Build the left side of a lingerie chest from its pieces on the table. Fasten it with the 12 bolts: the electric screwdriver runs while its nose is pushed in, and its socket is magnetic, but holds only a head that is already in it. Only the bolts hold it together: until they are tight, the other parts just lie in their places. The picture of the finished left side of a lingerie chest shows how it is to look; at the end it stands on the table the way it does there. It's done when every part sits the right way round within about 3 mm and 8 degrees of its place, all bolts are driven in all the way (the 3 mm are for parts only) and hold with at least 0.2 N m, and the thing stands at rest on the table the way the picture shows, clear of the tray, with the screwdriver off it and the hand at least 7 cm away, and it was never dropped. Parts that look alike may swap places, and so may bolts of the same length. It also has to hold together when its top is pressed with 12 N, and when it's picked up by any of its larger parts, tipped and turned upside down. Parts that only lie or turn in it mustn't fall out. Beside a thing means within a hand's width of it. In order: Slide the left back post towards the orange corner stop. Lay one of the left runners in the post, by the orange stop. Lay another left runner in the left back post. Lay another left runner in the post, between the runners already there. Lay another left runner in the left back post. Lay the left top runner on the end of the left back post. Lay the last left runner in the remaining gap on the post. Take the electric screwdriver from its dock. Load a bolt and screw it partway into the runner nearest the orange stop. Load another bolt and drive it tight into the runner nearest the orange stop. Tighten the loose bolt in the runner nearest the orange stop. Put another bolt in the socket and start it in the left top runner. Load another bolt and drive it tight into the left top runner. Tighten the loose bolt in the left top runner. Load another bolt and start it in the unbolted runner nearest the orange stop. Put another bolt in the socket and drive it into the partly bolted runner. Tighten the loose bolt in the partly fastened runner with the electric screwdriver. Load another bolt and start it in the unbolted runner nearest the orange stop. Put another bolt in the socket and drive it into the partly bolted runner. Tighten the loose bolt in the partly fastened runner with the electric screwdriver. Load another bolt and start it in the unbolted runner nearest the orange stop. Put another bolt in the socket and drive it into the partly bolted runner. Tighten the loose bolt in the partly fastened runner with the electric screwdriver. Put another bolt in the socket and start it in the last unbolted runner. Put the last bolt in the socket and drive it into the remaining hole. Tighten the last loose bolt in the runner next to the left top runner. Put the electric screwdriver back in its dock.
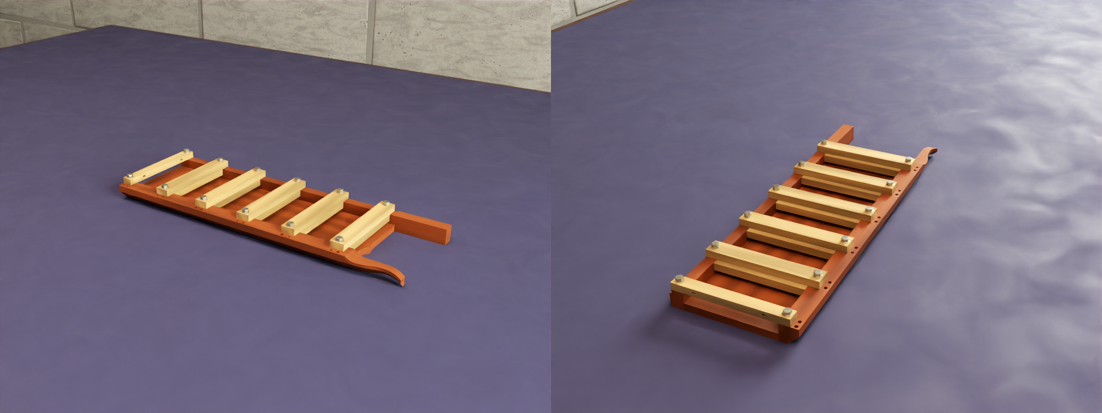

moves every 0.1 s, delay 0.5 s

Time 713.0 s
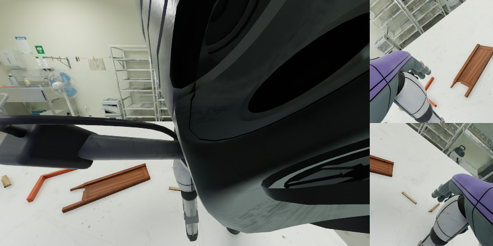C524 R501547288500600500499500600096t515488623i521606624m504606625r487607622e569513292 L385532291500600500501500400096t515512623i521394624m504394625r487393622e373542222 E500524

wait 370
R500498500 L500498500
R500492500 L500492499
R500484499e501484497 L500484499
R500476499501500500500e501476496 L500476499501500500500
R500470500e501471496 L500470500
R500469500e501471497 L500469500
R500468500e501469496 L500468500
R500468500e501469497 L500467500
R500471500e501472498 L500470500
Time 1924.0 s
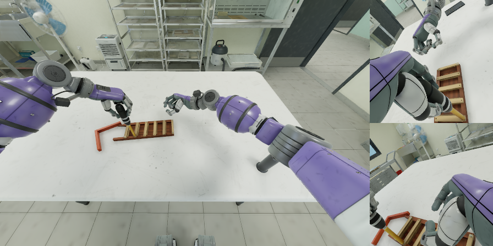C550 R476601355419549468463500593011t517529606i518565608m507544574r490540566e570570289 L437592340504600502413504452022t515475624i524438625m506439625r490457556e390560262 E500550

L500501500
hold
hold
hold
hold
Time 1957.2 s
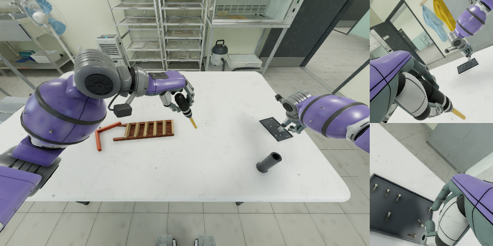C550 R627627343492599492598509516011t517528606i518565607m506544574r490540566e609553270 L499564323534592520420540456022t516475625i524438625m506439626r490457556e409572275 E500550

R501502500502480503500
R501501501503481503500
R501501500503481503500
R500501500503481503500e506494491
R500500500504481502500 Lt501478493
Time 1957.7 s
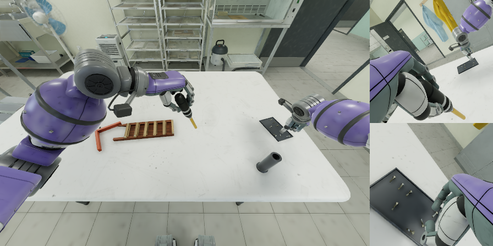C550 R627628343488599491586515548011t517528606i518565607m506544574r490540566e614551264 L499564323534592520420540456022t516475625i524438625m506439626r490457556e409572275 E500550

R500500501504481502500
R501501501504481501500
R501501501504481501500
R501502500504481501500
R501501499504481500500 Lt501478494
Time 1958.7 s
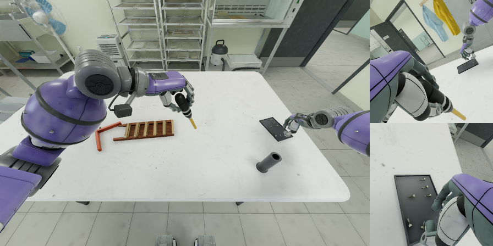C550 R627629344488599494538510592011t517528606i518565607m506544574r490540566e618549256 L499565323534592520420540456022t516475624i524438625m506439626r490457556e409572275 E500550

R499502499504481498500
R499502498504481497500
R499501499504482497500
R500501499503483497500
R500501499503485497500
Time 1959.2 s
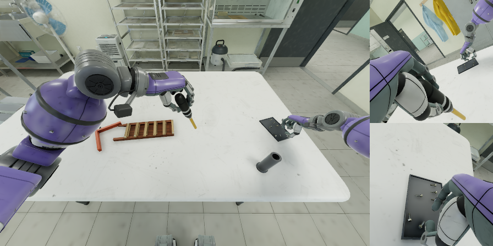C550 R627630344492600497501503600011t517528606i518565607m506544574r490540566e618552255 L499565323534592520420540456022t515476624i524438625m506439626r490457556e409572275 E500550

R500502499502488497500
R500506500501492498500
R500508500501496499500
R499506500
hold
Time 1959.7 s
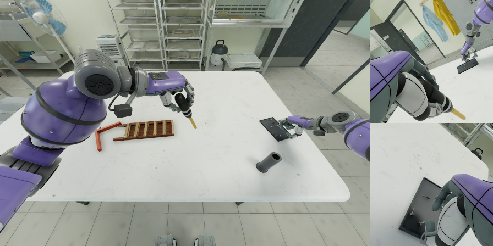C550 R627630344497600501473498596011t517528606i518565607m506544574r490540566e616555256 L499565323534592520420540456022t515476624i524438625m506439626r490457556e409572275 E500550

hold
hold
hold
hold
hold
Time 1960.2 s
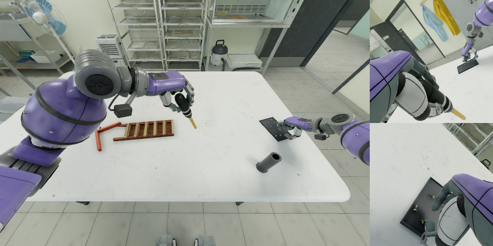C550 R627633344499600503464496593011t517528606i517565607m506544574r490540566e614558257 L499565323534592520420540456022t515476624i524438625m506439626r490457556e409572275 E500550

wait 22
R500501500 L500500502
R500504501 L503501508
R499507501 L504502512
R498509502 L503501509
R499509501
R499507501
R499506500 L500499499
R499505500
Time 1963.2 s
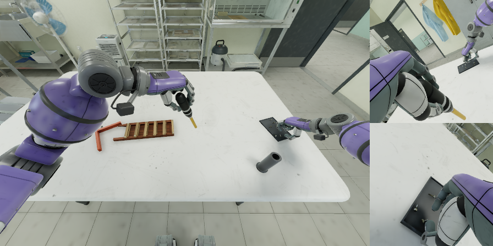C550 R627634344499600503464496593011t517528606i518565607m506544574r490540566e614559258 L500565326534592520419540456022t515476624i524438625m506439626r490457556e410572276 E500550

R501505500
R501505500
R500507500
hold
R500506500500500500500t499499502
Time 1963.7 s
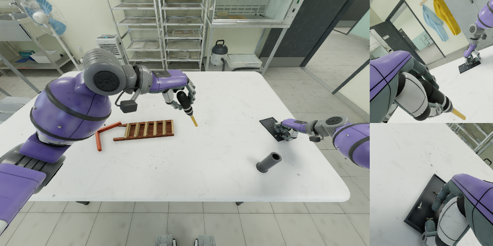C550 R626638345499600503464496593011t517528606i518565607m506544574r490540566e612561260 L500565327534592520420540456022t515476624i524438625m506439626r490457556e411572277 E500550

hold
R499506500500500500500
Rt498498503
hold
hold
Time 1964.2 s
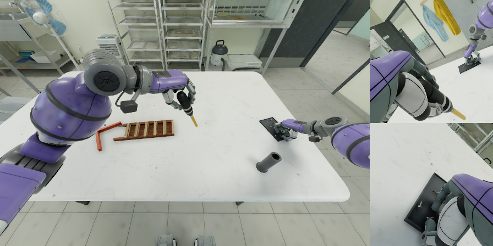C550 R627638345499600503464497593010t518529605i518565607m506544574r490540566e611561261 L500565327535592520420540456022t515476624i524438625m506439626r490457556e411573277 E500550

hold
hold
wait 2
R500505499t500504501i501496501
R500503498t500505500
R500502498i501495500
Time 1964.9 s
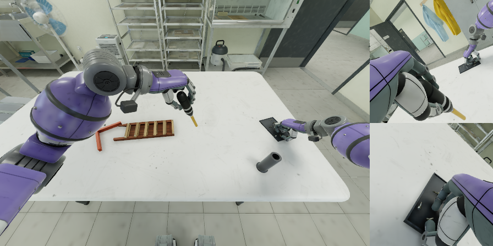C550 R627638345499600503465497593011t518529606i518565607m506544574r490540566e611561261 L500565327535592520420540456022t515476624i524438625m506439626r490457556e411572277 E500550

Ri500495500
Ri500495500
Rt500501500i500495500
Rt500502501i500495500
Rt500503500i501495499
R500501500t500503500i500495499
R500502500t500504500
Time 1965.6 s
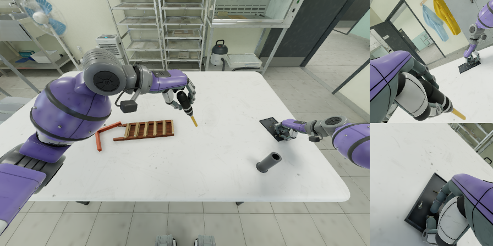C550 R626638344499600503464497593002t517534606i518558608m506544574r490540566e612561260 L500565327534592520420540456022t515476624i524438625m506439626r490457556e411572277 E500550

R500503500i500498500
R500503500t500501500
R500504500t500501499i500498499
Rt501503498i501496498m500500497r500500497
Rt501504497i501495497
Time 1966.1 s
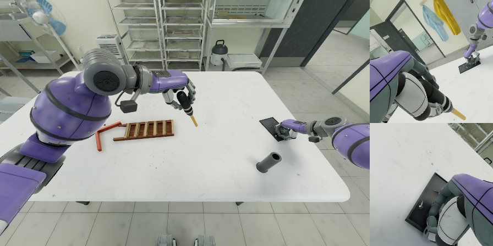C550 R626638345499600503464497593000t517537606i519552608m506544574r490540566e611561260 L500565327534592520420540456022t515476624i524438625m506439626r490457556e411572277 E500550

Rt501505498i501495498m500500497r500500497
R500502499m500500497r500500497
R500500499m500500497r500500497e502496500
R500498499m500500497
R500496500m500500497r500500497
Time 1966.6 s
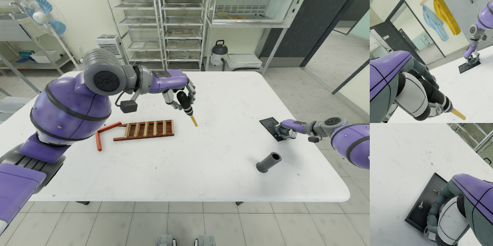C550 R627639345499600503464497593000t517537606i519551607m507544573r490540564e611562260 L500565327534592520420540456022t515476624i524438625m506439626r490457556e411572277 E500550

R500493500m500500497
R500491501m500500497r500501497
R500492500m500500497
R500495500
Rm500501498r499501499
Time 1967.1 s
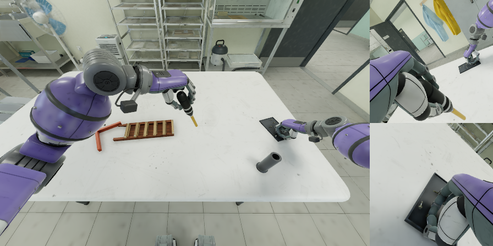C550 R626638344499600503464497593000t518538606i520551608m507544568r490540560e612560260 L500565327534592520420540456022t515476624i524438625m506439626r490457556e411572277 E500550

hold
Rr500501499 Li498510497
Rt500503498r500501499
Rt500502499i501497498r500501500
Rm500500501r500500501
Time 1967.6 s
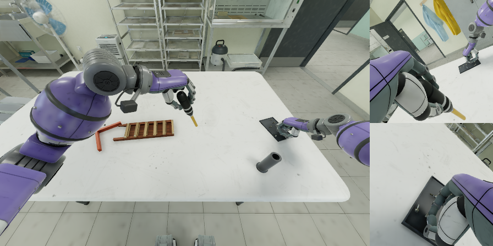C550 R626635345499600503464497593000t518538606i520551608m507544564r490541557e613558259 L500565327534592520420540456022t515476624i524438625m506439626r490457556e411572277 E500550

Rt500501499i500498498m500500502r500499502
Rm500499503r500499502
Rt500501500i500499499m500499503r500499503
Rt500501500i500499499m500499503
Rr500499502
Rm500500502r500500502
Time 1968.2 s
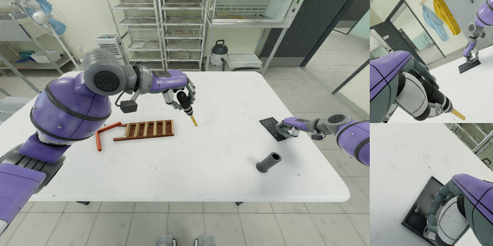C550 R626635345499600503464497593000t518538606i520551608m507545564r490543557e613558259 L500565327534592520420540456022t515476624i524438625m506439626r490457556e411572277 E500550

Rm500500502
hold
hold
Rr500499501
Rm500500501
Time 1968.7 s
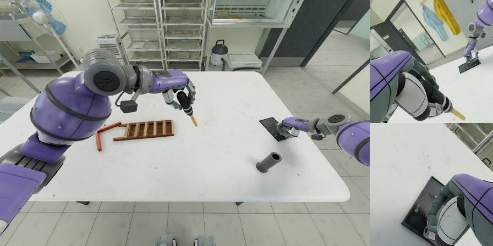C550 R626635345499600503464497593000t518538606i519551607m507544568r490541560e613558259 L500565327534592520420540456022t515476624i524438625m506439626r490457556e411572277 E500550

hold
hold
hold
hold
hold
Ri500498499
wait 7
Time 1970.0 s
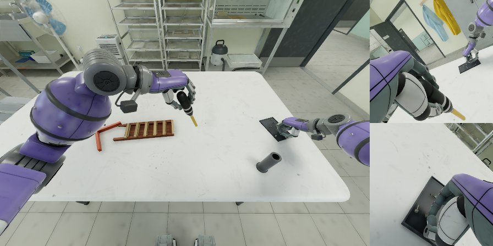C550 R626635345499600503464497593000t518538606i519551608m507543570r490541562e613558259 L500565327534592520420540456022t515476624i524438625m506439626r490457556e411572277 E500550

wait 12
R500499500
R498491500500500502500
R495481499501499504500
R485473498502499507500
R473471496502499511500
R462473494502500513500
R456478492502501513500
R453483491503501514500e510488482
R450486491503502514500
R449488492502503515500
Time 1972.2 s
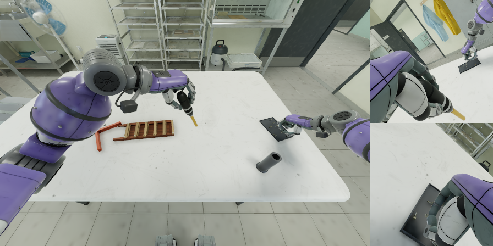C550 R622626344492600505464493593000t518538606i519551608m507543570r490541562e617554254 L500565327534592520420540456022t515476624i524438625m506439626r490457556e411572277 E500550

R448489492502503515500
R449491493503503514500
R447492493503504515500
R448493493503505515500
R447495493503505516500
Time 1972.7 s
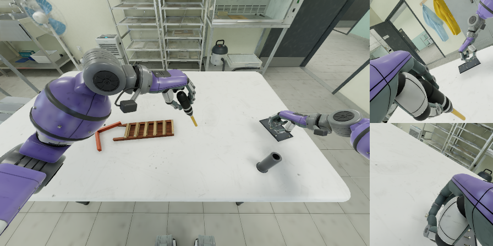C550 R597616340469595510469480593000t518538606i519551608m507543570r490541562e622548245 L500565327534592520420540456022t515476624i524438625m506439626r490457556e411572277 E500550

R446497494503506516500
R446499495503507516500
R448499494504507516500
R449500493504507516500
R454501493504508516500
